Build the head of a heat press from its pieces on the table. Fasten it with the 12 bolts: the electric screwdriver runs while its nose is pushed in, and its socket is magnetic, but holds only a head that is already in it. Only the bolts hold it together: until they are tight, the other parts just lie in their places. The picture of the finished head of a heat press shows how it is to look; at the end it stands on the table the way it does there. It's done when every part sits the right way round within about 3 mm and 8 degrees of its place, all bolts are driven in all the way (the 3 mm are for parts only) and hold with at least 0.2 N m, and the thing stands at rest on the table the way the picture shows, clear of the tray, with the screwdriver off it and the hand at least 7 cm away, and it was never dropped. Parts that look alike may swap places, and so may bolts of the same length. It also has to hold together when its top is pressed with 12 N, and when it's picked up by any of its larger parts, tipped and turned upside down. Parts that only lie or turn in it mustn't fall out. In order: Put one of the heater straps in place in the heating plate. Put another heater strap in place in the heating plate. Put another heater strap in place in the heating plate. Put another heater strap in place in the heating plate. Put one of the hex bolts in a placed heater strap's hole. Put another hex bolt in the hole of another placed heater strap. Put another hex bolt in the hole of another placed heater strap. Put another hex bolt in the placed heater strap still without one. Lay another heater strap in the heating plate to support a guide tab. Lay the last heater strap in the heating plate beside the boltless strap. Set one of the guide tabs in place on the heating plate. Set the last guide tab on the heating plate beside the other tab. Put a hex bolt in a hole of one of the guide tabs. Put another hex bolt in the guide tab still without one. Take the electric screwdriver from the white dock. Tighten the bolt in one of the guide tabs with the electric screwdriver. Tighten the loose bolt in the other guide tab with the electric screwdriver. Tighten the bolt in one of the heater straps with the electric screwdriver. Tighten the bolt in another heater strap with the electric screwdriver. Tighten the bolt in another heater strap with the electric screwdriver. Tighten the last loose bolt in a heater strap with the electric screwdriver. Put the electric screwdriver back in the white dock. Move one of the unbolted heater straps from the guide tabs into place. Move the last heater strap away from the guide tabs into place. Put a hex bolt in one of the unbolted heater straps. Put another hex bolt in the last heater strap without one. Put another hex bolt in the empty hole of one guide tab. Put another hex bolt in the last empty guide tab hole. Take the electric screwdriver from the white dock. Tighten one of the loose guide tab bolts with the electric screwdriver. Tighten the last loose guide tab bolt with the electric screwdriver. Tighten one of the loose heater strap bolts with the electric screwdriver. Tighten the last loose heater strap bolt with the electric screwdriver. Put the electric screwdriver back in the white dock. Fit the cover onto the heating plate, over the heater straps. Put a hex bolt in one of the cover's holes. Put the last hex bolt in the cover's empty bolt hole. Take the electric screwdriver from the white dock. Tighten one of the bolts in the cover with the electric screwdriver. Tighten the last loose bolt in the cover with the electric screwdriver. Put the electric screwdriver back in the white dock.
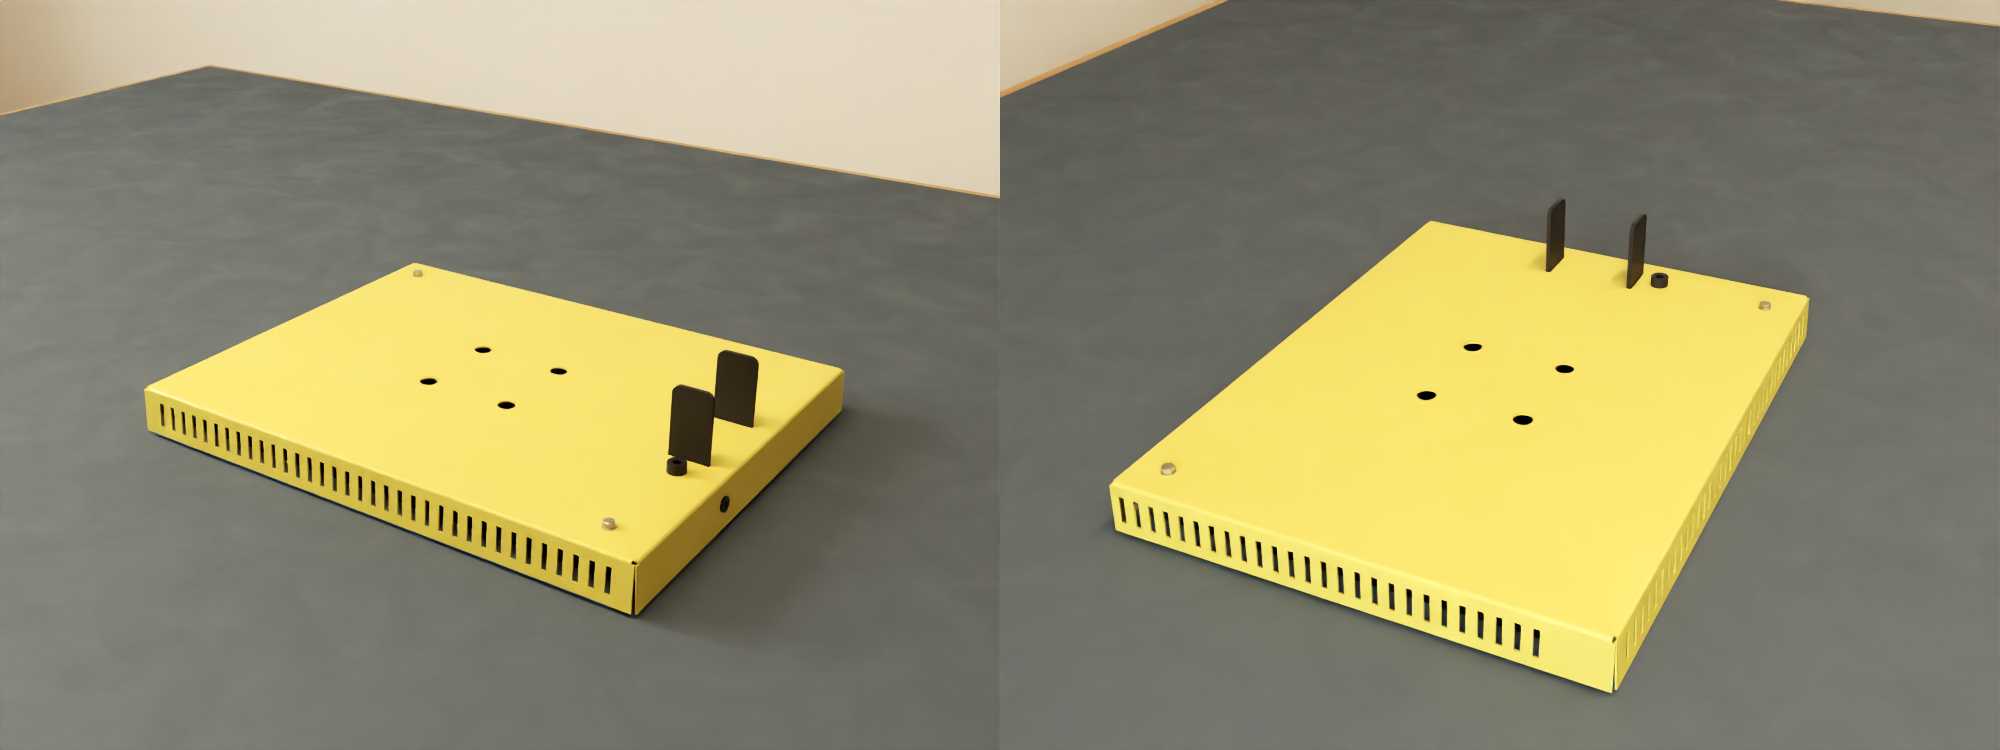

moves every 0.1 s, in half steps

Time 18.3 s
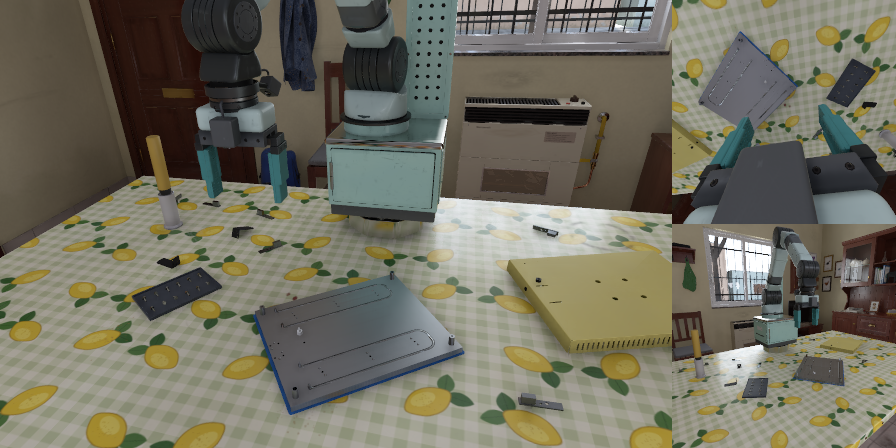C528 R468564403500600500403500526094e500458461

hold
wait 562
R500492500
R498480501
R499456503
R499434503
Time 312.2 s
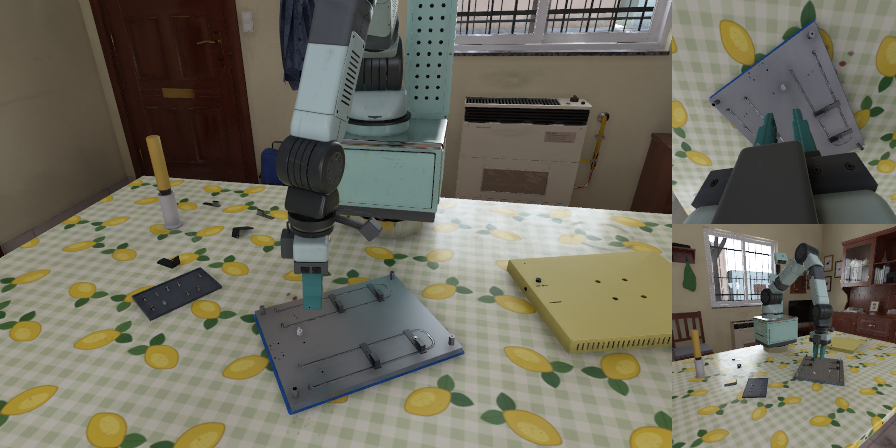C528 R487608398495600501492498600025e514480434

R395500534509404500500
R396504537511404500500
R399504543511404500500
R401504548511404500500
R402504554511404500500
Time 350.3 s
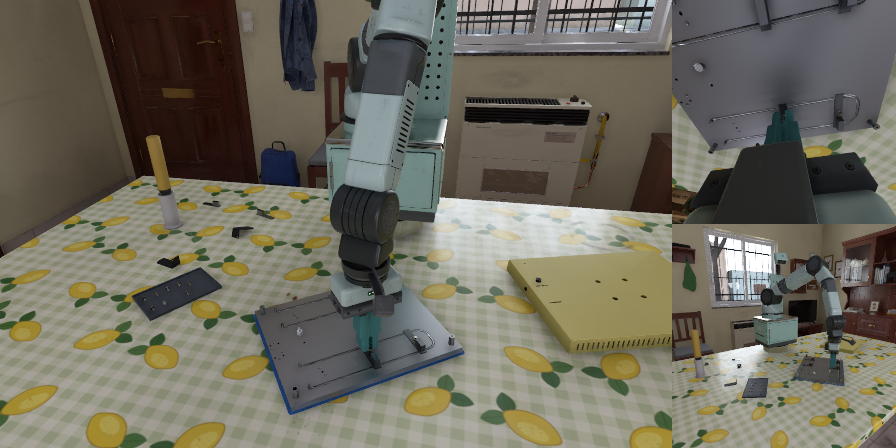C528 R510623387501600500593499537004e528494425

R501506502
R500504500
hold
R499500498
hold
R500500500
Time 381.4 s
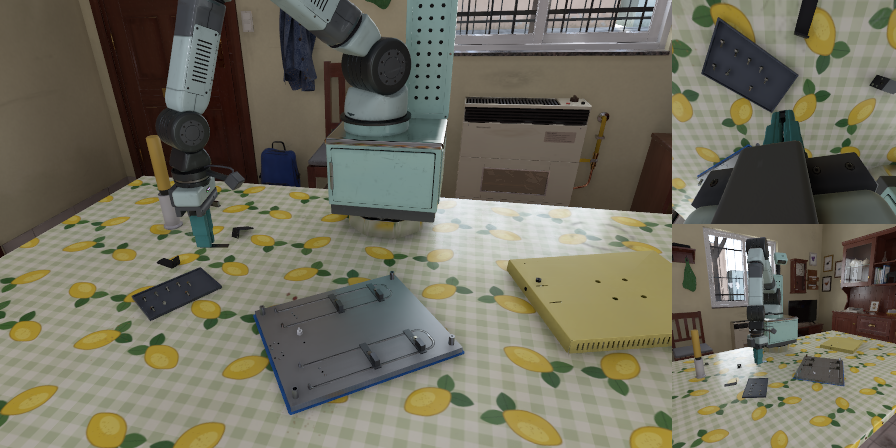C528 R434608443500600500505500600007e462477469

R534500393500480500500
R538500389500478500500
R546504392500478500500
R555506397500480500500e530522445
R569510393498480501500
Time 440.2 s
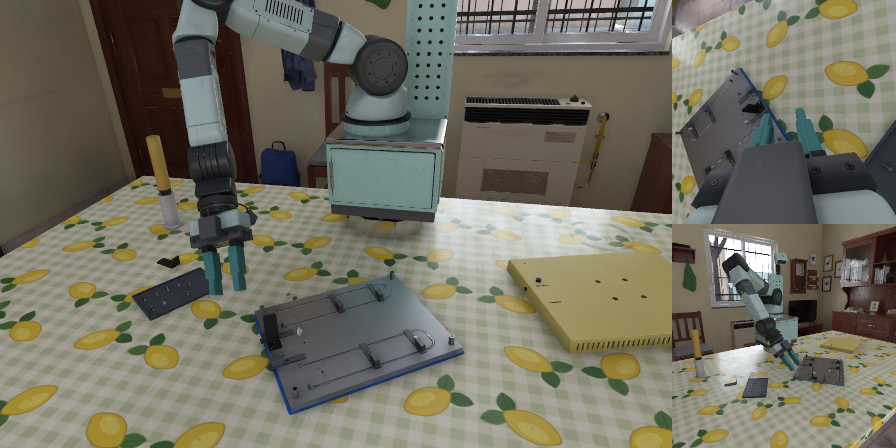C528 R451609407513577438406529516033e442497488

R410512568539574470500
R412512572537576470500
R414514577535578471500
R417512578534580474500
R424512580533580477500
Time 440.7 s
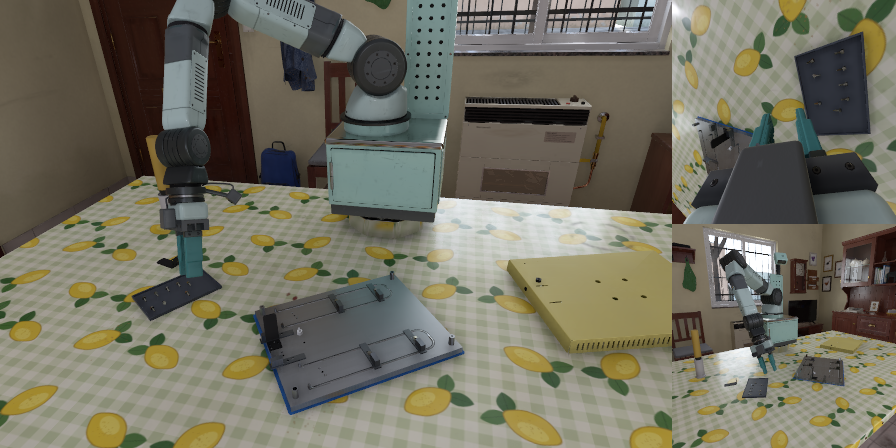C528 R429612426500592461449533579033e443492494

R431512585532584479500e513482485
R435510590530584480500
R437510591529584483500
R441508589530582484500
R452510580527574488500
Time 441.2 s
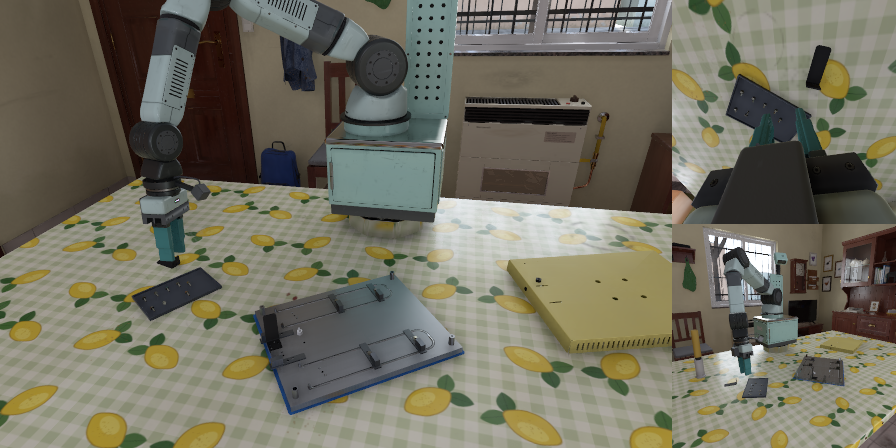C528 R415615446497599486515514598033e445489491

R460514572524564489500
R474518551517544495500
R483520531510526498500
R495520513504510500500
R498518505
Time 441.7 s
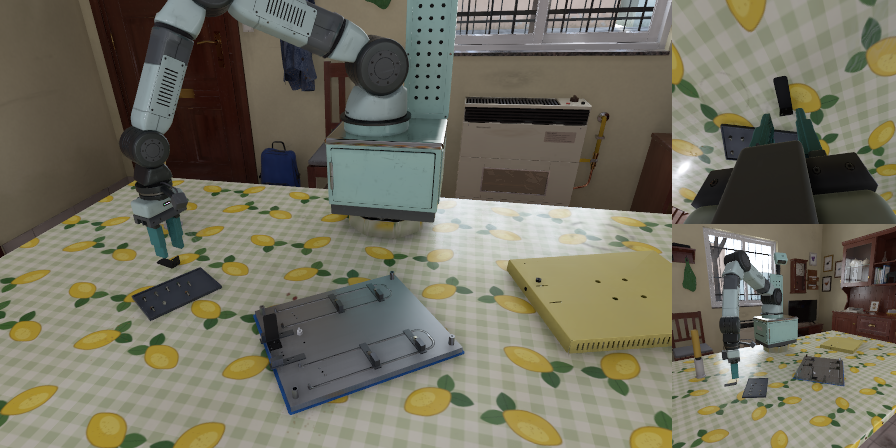C528 R408619458500600500549500587033e444493487

R500512500500500500500
R498508501
R500504500
hold
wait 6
R500504500
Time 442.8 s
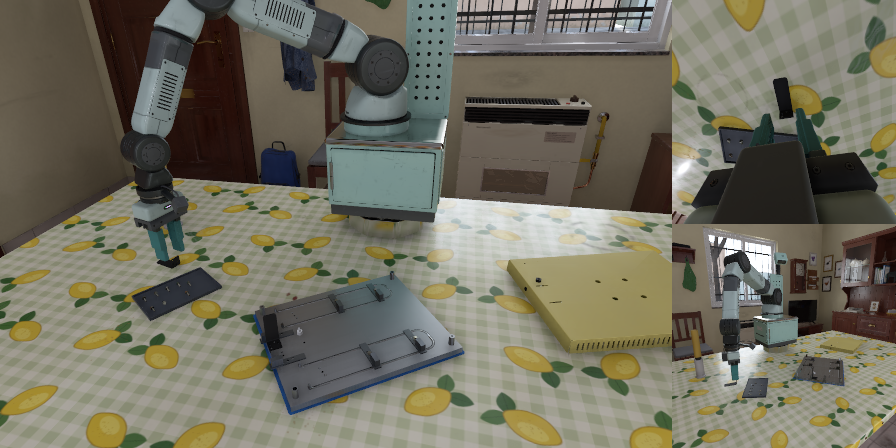C528 R408621458500600500549500587033e443494487

R500508500
R500514500
R501518502
R502520504
R502520504
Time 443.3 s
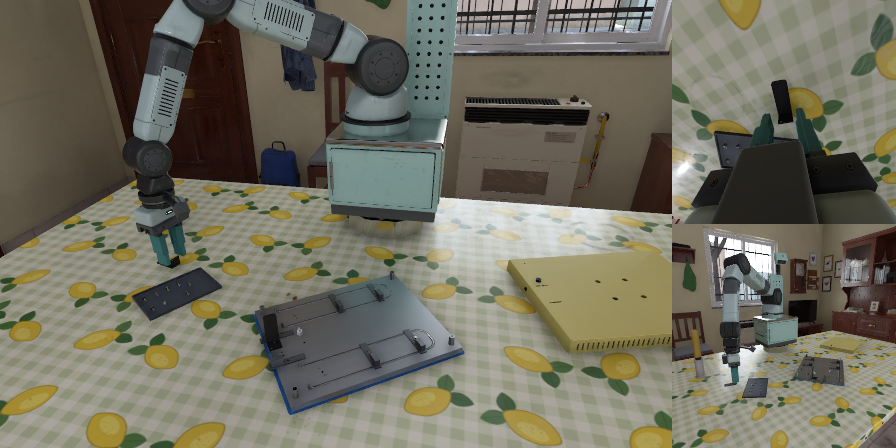C528 R408624459500600500549500587033e442496486

R501518502502502499500
R500512500
R500508500
hold
R500502500
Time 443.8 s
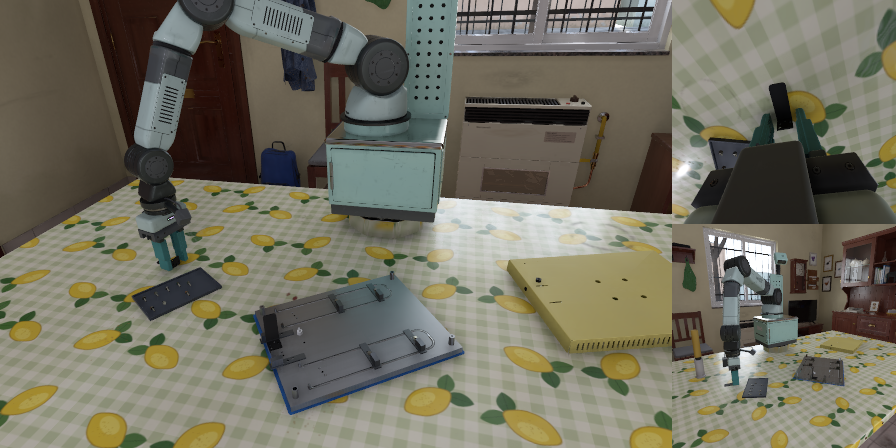C528 R409627459501600500550499587033e442499485

R500500500500500500466
hold
hold
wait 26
R500498500
R500496500
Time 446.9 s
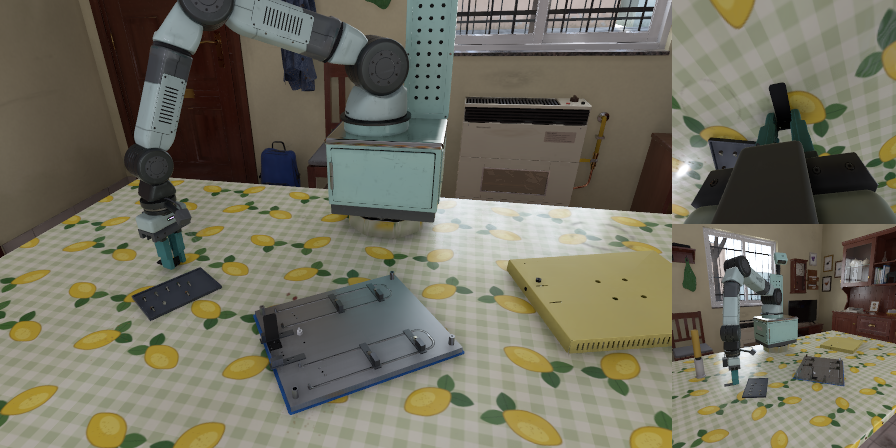C528 R409627459501600500550499587021e442499485

R500490500
R503484497500498500500
R510474487500496500500
R518468472500494500500
R531462451500490500500
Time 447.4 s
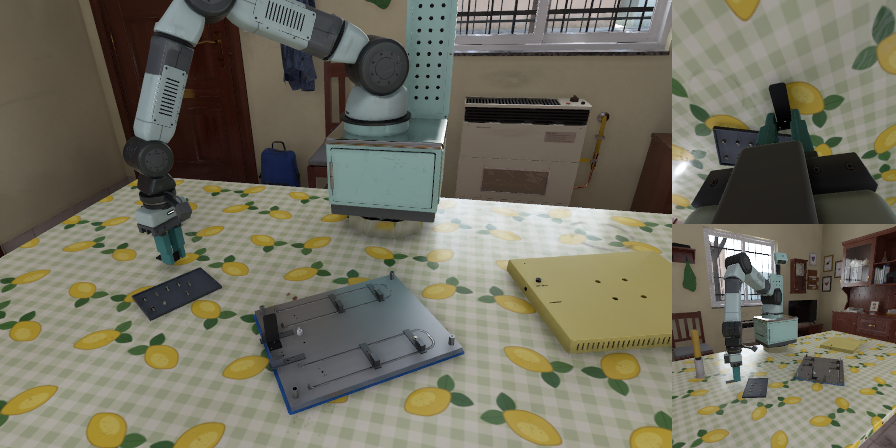C528 R410623456501600500548499588021e444495484

R545460434500484500500
R560458423500480500500
R571462423500478500500e539464459
R578466424500478500500
R583474426500478500500
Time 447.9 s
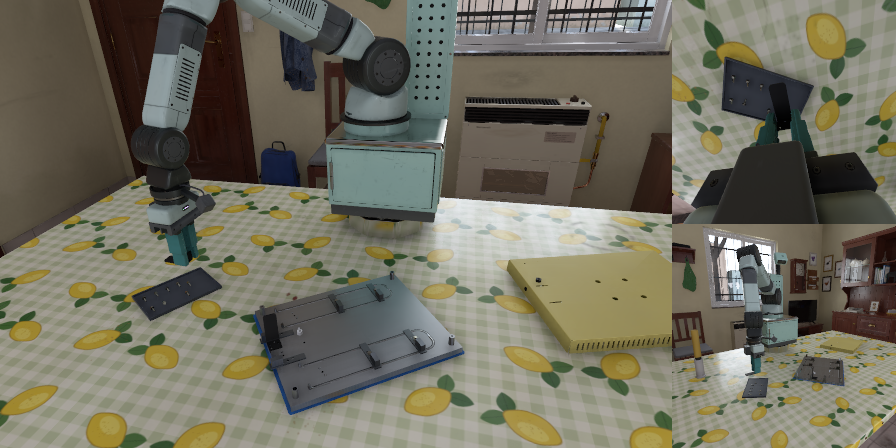C528 R424613440500600500534500594021e453486473

R584480428500478500500
R589482430500478500500
R591486438499478498500
R593490444499478498500e542486462
R593494448500478500500
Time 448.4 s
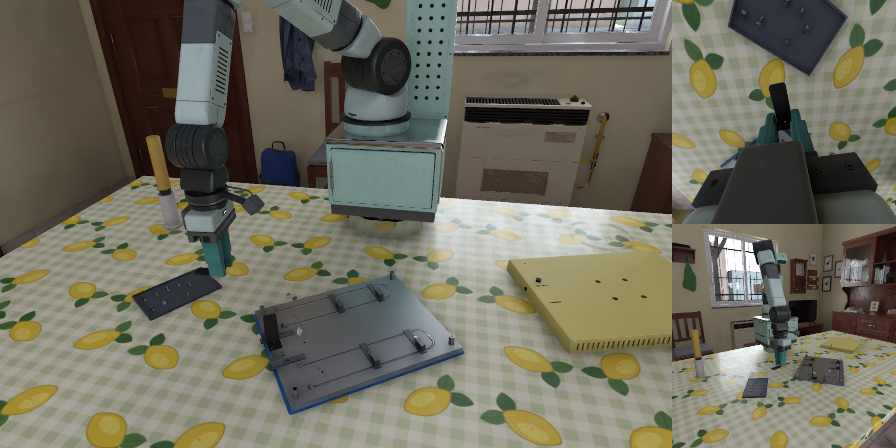C528 R448609421500600500513500599021e465481461

R593496452500476500500
R591496460500478500500
R594498465499478498500
R597498468500478500500e549492467
R600498473500478500500
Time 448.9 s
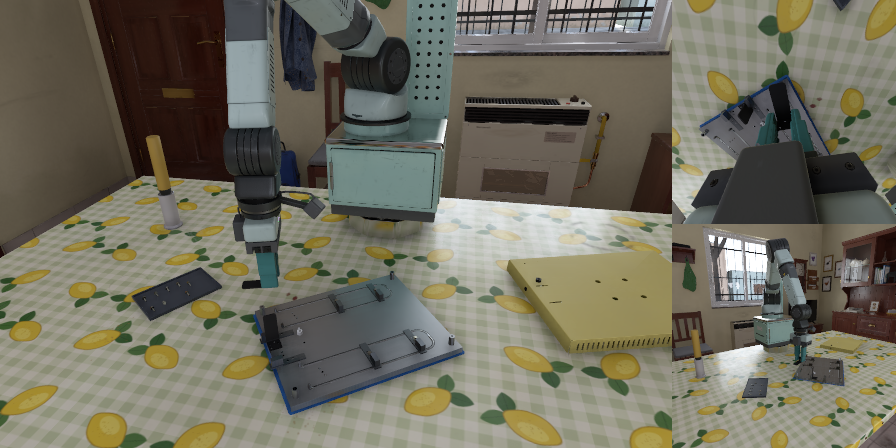C528 R473608411500600500493500600021e478478451

R601500475500478500500
R600504480499476498500
R595510488499478498500
R596516495500478500500
R598522498500478500500
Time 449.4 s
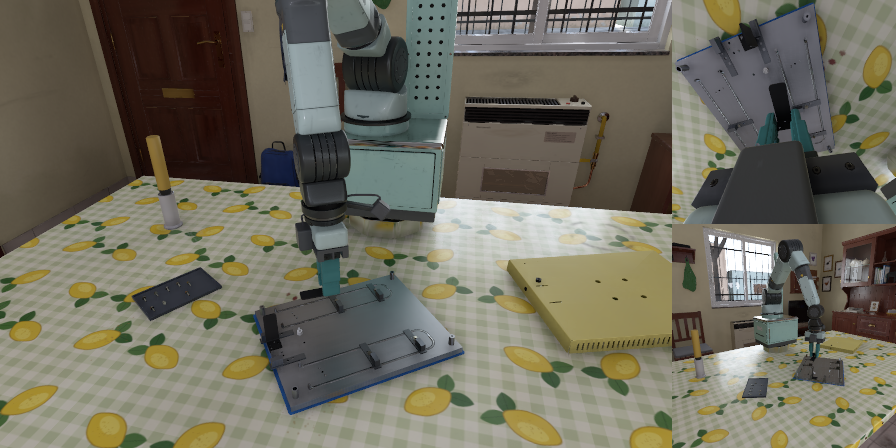C528 R498610407500600500474500596021e493478442

R597526501500478500500e565512465
R585532504500480500500
R568536505500484500500
R546536506500490500500
R528532503500494500500
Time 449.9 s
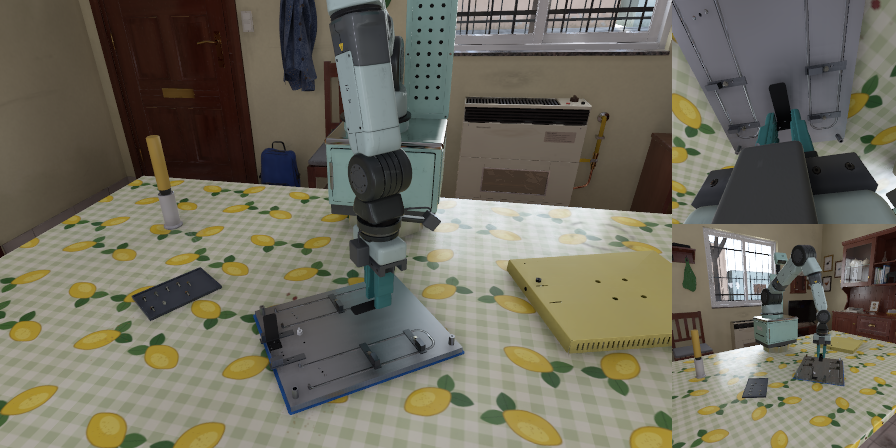C528 R517618407500600500459500591021e508482434

R513526501
R504520498
R499514498
R499508498
hold
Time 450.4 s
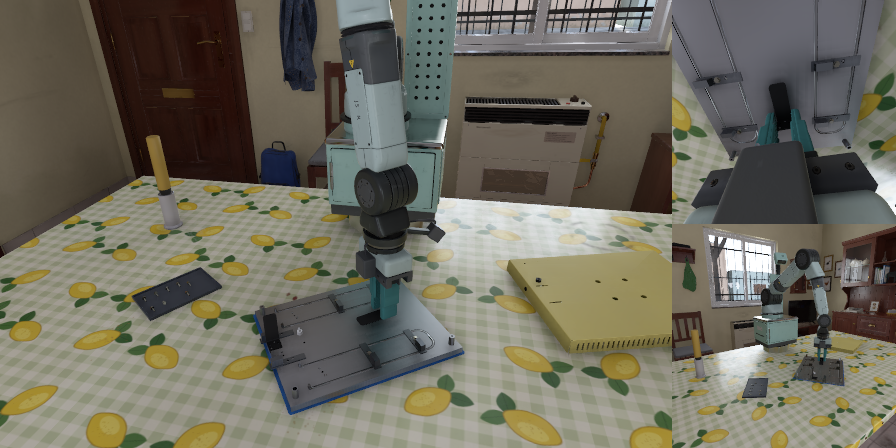C528 R519623407500600500458500591021e511486431

hold
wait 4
R500504500
R500508500
R500510500
R500508500
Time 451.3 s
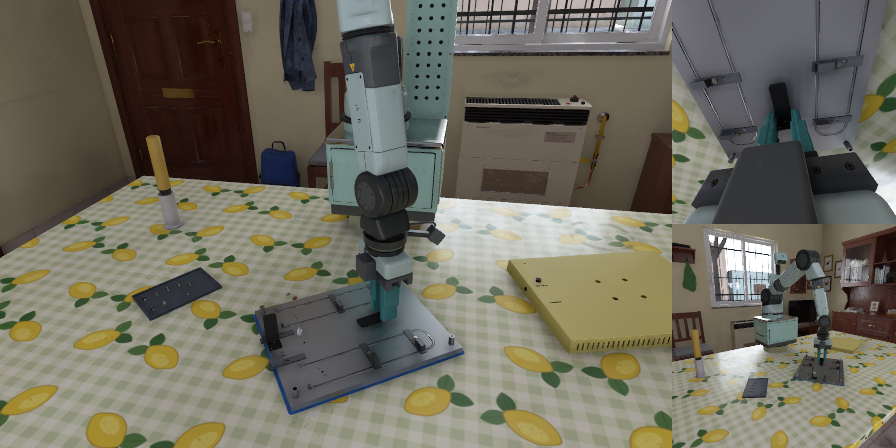C528 R519624407500600500458500591021e511487430

R499508498
R499508498
hold
R500500500
hold
hold
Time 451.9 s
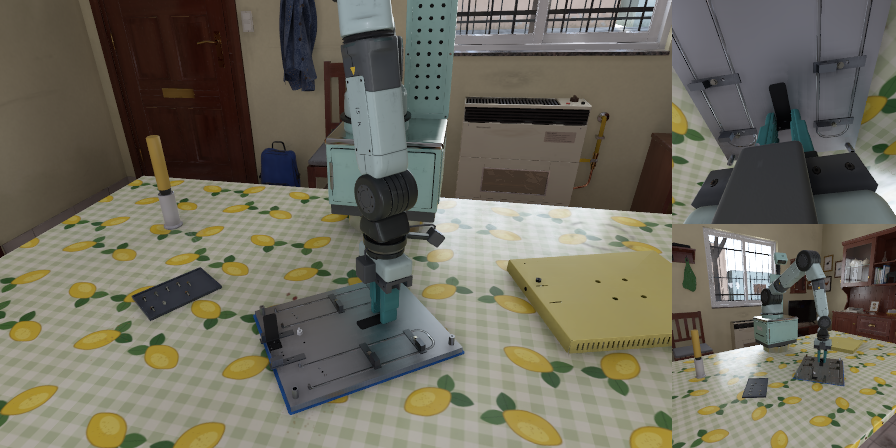C528 R519625407500600500458500591021e511488429

hold
hold
hold
hold
R500500500500500500514
R500500500500500500510
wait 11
R500498500
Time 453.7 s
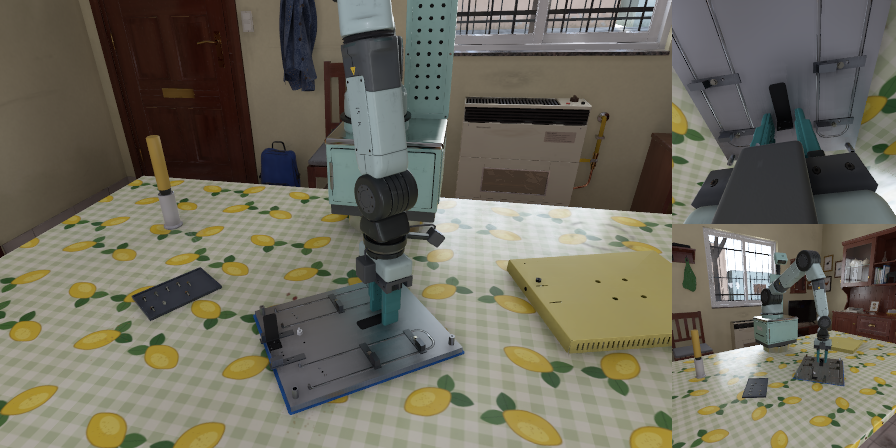C528 R519625407500600500458500591031e511488429

R500494500
R499486498
R497480499501500497500
R497478499505500491500
R495478498510500483505
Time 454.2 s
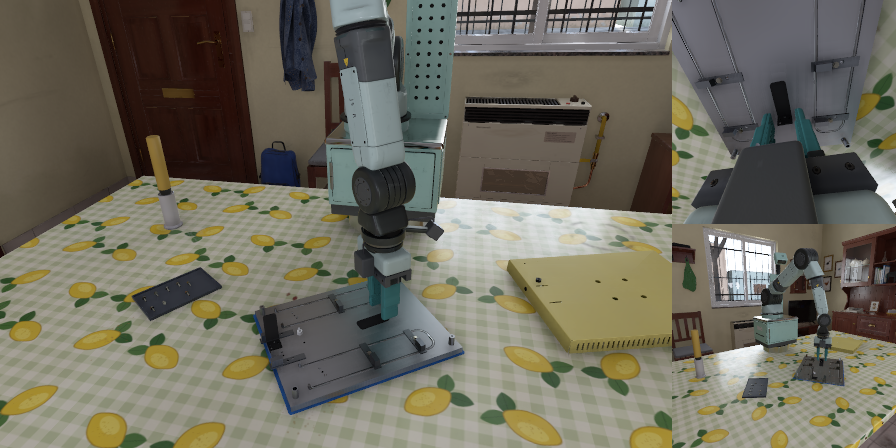C528 R519621407503600501458500591031e506486432

R489482496519500468500e362530528
R484484494525500454500
R481484491532500438497
R477482488532502429500
R478484490528502431500
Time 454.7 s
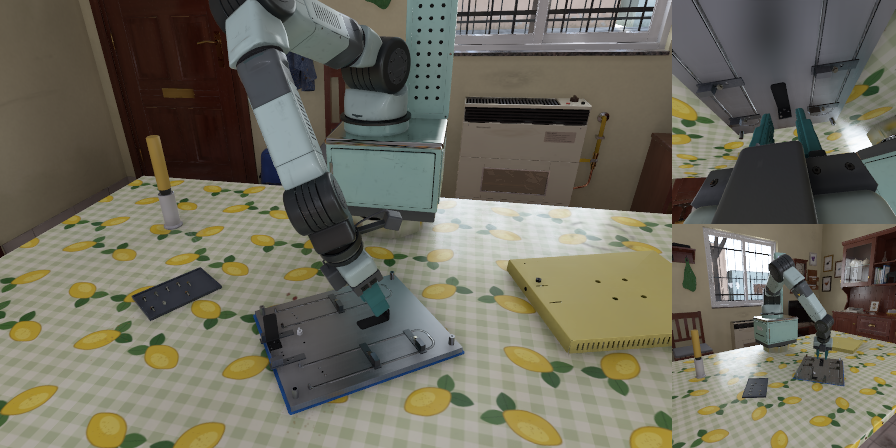C528 R515616405543588522458498591033e468504441

R481490491523502439500
R487500495517500455500
R492508497512500473500
R497516499505500487500
R500518500
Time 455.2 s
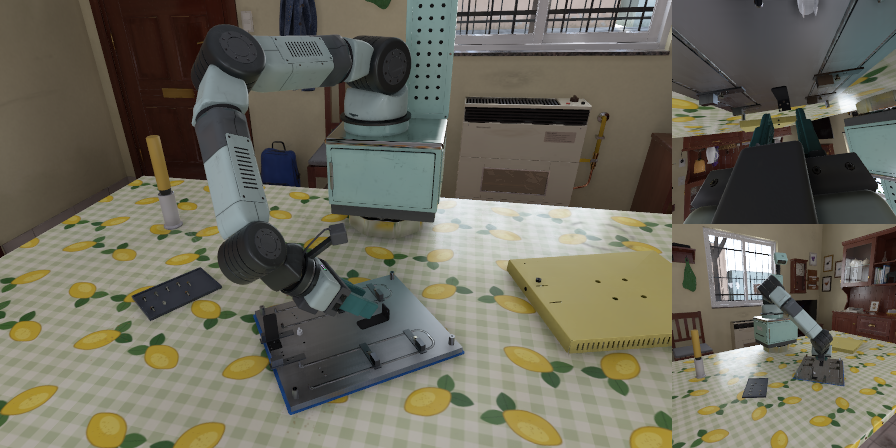C528 R511616404570564532458501591033e457524445

R500514500
R502508499
R500504500
hold
hold
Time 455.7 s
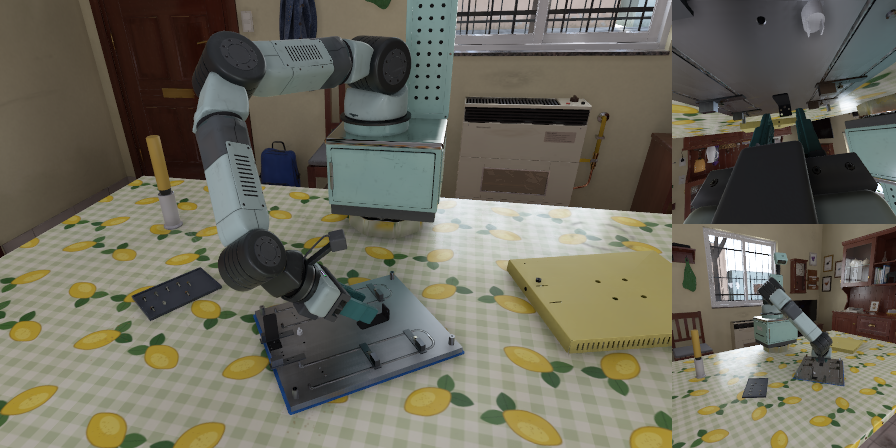C528 R511618404570564532458501591033e457526445

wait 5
R500502500
R500506500
R502514499
R502520499
R502518499
R500514500
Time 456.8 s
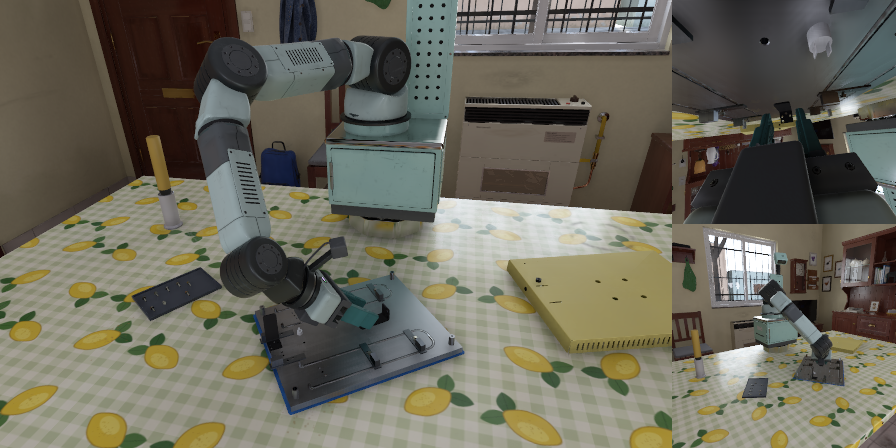C528 R511621403570564532458501591033e458529444

hold
hold
hold
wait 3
R500502500
R500506500
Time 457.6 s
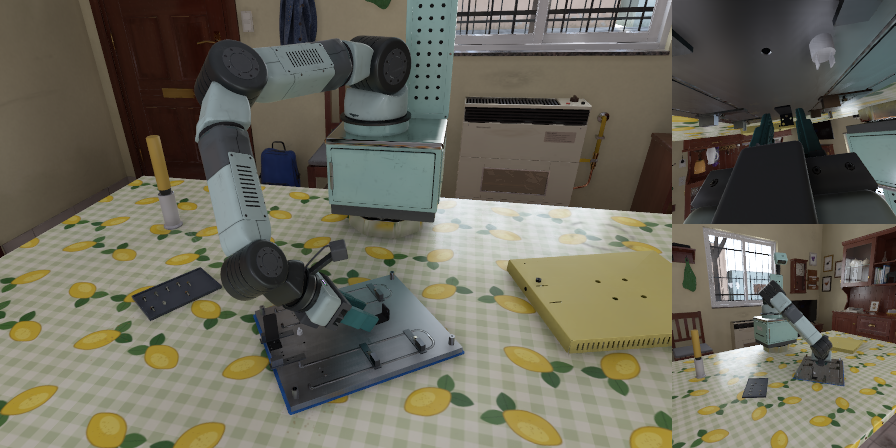C528 R511622403570564532458501591033e458529444

R500508500
R500508500e498512501
R500506500
R500500500
hold
hold
